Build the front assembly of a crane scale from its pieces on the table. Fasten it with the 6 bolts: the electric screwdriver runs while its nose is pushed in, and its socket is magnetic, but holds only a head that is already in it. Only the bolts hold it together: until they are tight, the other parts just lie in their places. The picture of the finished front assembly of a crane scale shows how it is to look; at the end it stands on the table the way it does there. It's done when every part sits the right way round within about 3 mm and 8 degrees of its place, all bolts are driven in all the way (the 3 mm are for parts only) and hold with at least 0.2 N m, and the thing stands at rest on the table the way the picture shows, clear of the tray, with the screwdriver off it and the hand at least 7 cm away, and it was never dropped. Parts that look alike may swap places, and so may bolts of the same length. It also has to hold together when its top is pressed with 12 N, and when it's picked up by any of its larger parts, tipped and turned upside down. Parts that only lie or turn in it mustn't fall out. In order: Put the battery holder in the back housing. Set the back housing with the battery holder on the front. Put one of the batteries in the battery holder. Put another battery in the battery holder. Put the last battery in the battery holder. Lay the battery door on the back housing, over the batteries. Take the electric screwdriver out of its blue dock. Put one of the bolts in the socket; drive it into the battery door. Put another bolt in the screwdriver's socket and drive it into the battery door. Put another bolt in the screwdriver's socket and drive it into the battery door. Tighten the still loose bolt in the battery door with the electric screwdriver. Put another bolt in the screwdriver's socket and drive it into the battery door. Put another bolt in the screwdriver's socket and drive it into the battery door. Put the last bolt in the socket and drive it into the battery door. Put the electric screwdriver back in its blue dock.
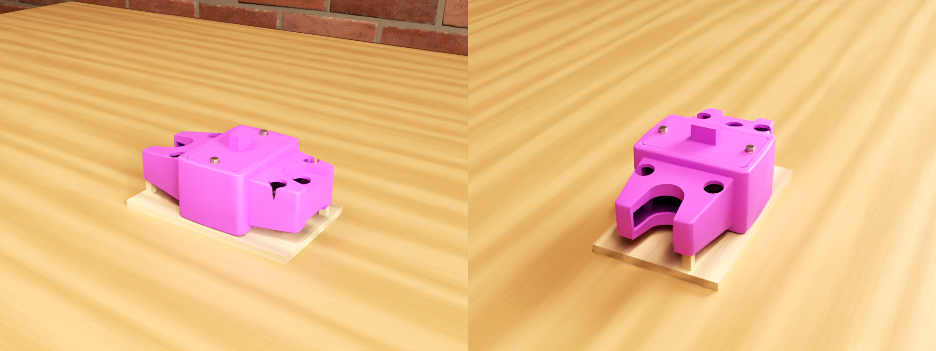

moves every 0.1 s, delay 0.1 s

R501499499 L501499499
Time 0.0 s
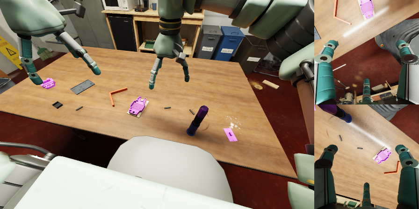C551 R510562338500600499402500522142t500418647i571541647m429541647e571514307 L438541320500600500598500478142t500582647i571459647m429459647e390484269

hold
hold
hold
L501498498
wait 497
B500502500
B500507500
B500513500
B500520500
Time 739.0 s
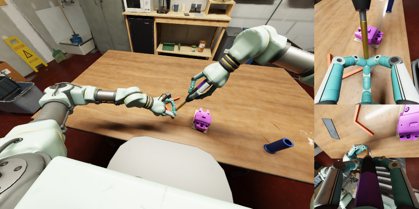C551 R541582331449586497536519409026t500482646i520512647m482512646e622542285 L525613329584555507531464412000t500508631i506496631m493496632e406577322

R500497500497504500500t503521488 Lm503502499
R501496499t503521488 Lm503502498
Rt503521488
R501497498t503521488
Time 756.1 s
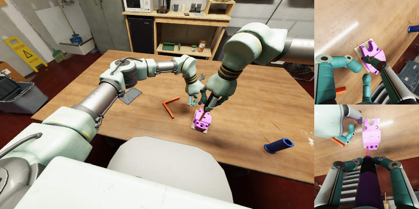C551 R553588321499600500555501417026t500482646i520512647m481512646e614526285 L558617347546585476583449477010t500500647i517490608m483491608e465560334

Rt503522488
Rt503522488
Rt503522488
Rt503522488
Rt503522488
Rt503522488
Rt503522488
Rt503522488
Rt503522488
Rt503522488
Rt503522488
Rt503522488
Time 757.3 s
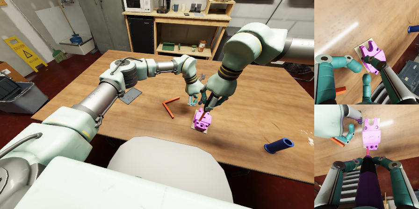C551 R553588321499600500555501417026t500482646i520512647m481512646e614526285 L558617347546585476583449477010t500500647i517490608m483491608e465560334

Rt503522488
Rt503522488
Rt503522488
Rt503522488
Rt503522488
Rt503522488
Rt503522488
Rt503522488
Rt503522488
Rt503522488
Rt503522487
Rt503522487
Rt503522488
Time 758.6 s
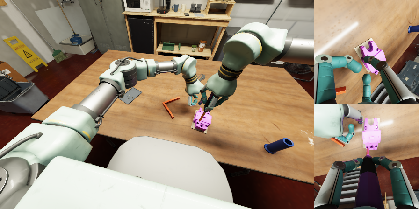C551 R553588321499600500555501417026t500482646i520512647m481512646e614526285 L558617347546585476583449477010t500500647i517490608m483491608e465560334

Rt503522488
Rt503522488
Rt503522487
Rt503522487
Rt503522488
Rt503522488
Rt503522488
Rt503522487
Rt503522487
Rt503522488
Rt503522488
Rt503522488
Rt503522488
Rt503522487
Rt503522487
Rt503522488
Rt503522488i461479469
Rt503522488
Rt503522488
Rt503522488
Rt503522488
Rt503522488
Rt503522488
Rt503522488
Rt503522488
Rt503522488
Rt503522488
Rt503522488
Rt503522488
Rt503522488
Rt503522488
Rt503522488
Rt503522488
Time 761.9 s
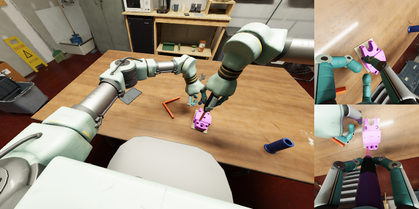C551 R553588321499600500555501417026t500482646i520512647m481512646e614526285 L558617347546585476583449477010t500500647i517490608m483491608e465560334

Rt503522488
Rt503522488
Rt503522488
Rt503522488
Rt503522488
Rt503522488
Rt503522488
Rt503522488
Rt503522488
Rt503522488
Rt503522488
Rt503522488
Rt503522488
Rt503522488
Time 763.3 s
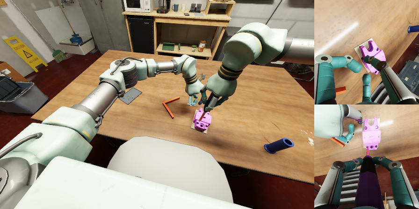C551 R553588321499600500555501417026t500482646i520512647m481512646e614526285 L558617347546585476583449477010t500500647i517490608m483491608e465560334

Rt503522488
Rt503522488
Rt503522488
Rt503522488
Rt503522488
Rt503522488
Rt503522488
Rt503522488m534486478
Rt503522488
Rt503522488
Rt503522487
Rt503522487
Rt503522488
Rt503522488
Rt503522488
Rt503522487
Rt503522487
Rt503522488
Rt503522488
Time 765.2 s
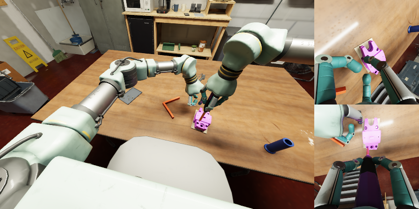C551 R553588321499600500555501417026t500482646i520512647m481512646e614526285 L558617347546585476583449477010t500500647i517490608m483491608e465560334

Rt503522488
Rt503522488
Rt503522488
Rt503522488
Rt503522488
Rt503522488
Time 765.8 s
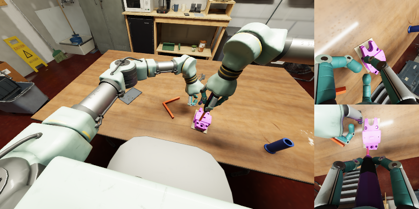C551 R553588321499600500555501417026t500482646i520512647m481512646e614526285 L558617347546585476583449477010t500500647i517490608m483491608e465560334

Rt503522488
Rt503522488
Rt503522488
Rt503522488
R499498499t503522488
R499500499t503522488
R498502499t503522488
R498503499t503522488
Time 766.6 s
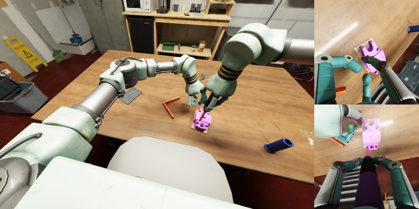C551 R553589321499600500555501417026t500482646i520512647m481512646e614527285 L558617347546585476583449477010t500500647i517490608m483491608e465560334

R498503499t503522488
R498504500t503522488
R498504500t503522488
R498504499t503522488
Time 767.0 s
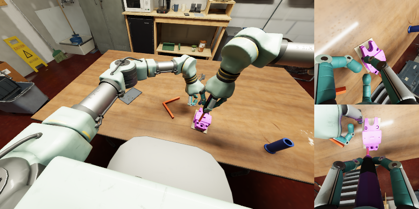C551 R553591321499600500556501417026t500482646i520512647m481512646e614528285 L558617347546585476583449477010t500500647i517490608m483491608e465560334

R499504499t503522488
R498504499t503522488
R498504500t503522488
R497503499t503522488
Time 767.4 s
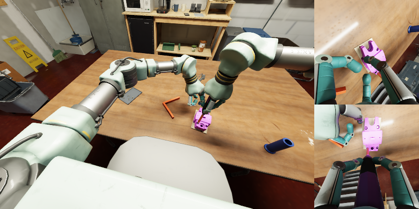C551 R553593321499600500555501417026t500482646i520512647m481512646e614529286 L558617347546585476583449477010t500500647i517490608m483491608e465560334

R498502499t503522488
R499501499t503522488
R499501499t503522488
R499503498t503522488
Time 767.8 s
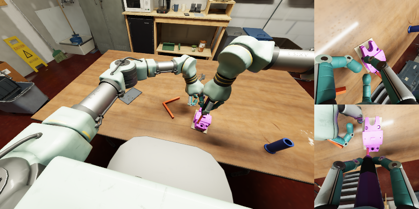C551 R552595321499600500555501417026t500482646i520512647m481512646e614530286 L558617347546585476583449477010t500500647i517490608m483491608e465560334

R499498499t503522488
R499497499t503522488
Rt503522488
Rt503522488
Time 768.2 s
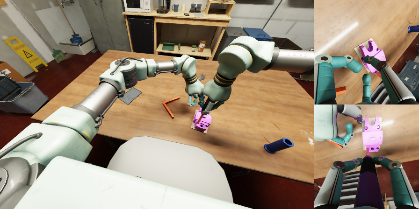C551 R552595321499600500555501417026t500482646i520512647m481512646e614531286 L558617347546585476583449477010t500500647i517490608m483491608e466560334

Rt503522488
Rt503522488
Rt503522488
Rt503522488
Rt503522488
Rt503522488
Rt503522488
Rt503522488
Rt503522488
Rt503522488
Rt503522488
Rt503522488
Rt503522488
Rt503522488
Rt503522488
Rt503522488
Rt503522488
Rt503522488
Rt503522488
Rt503522488
Rt503522488
Rt503522488
Rt503522488
Rt503522488
Rt503522488
Rt503522488
Rt503522488
Rt503522488
Rt503522488
Rt503522487
Rt503522487
Rt503522488
Rt503522488
Rt503522488
Rt503522488
Rt503522487
Rt503522487
Rt503522488
Rt503522488
Rt503522488
Rt503522488m533486478
Rt503522487
Rt503522487
Rt503522488
Rt503522488
Rt503522488
Rt503522487
Rt503522487
Rt503522488
Rt503522488
R498498498t503522488
Rt503522487
R498499498t503522487
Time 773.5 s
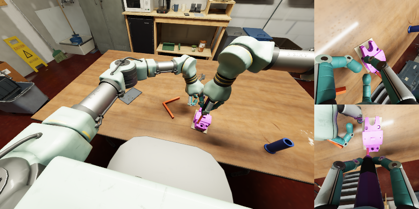C551 R552595321499600500555501417026t500482646i519512647m481512646e614531286 L558617347546585476583449477010t500500647i517490608m483491608e465560334

Rt503522488
R498499498t503522488
Rt503522488
R498499498t503522487m533487478
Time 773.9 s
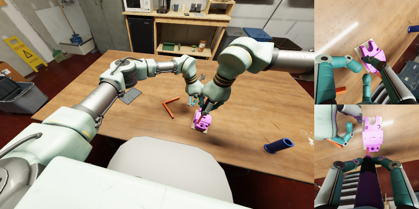C551 R552595321499600500555501417026t500482646i520512647m481512646e614531286 L558617347546585476583449477010t500500647i517490608m483491608e465560334

R498499498t503522487
Rt503522488
Rt503522488
R498498499t503522488
